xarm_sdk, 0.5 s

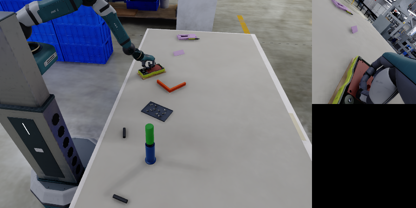R 440 -524 791, 10 -10 -99, 53 -84 14, 0, tips 18 40 106, 19 51 108, 7 45 63. Base. Camera -763 -732 1551, 74 10 -66, 14 -99 0
arm.set_servo_cartesian([440.3, -524.3, 790.6, 172.0, -2.0, 32.4])
arm.set_gripper_position(0)
arm.move_thumb(17.7, 39.5, 106.1)
arm.move_index(19.5, 50.6, 107.7)
arm.move_middle(6.6, 45.1, 62.5)
base.move(0.0, 0.0, 0.0)

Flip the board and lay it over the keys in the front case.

arm.set_servo_cartesian([441.9, -526.1, 785.0, 172.0, -2.1, 32.5])
arm.move_thumb(19.0, 47.6, 101.9)
arm.move_index(21.3, 41.7, 100.9)
arm.move_middle(6.6, 45.2, 62.4)
base.move(-0.1, 0.0, 0.0)
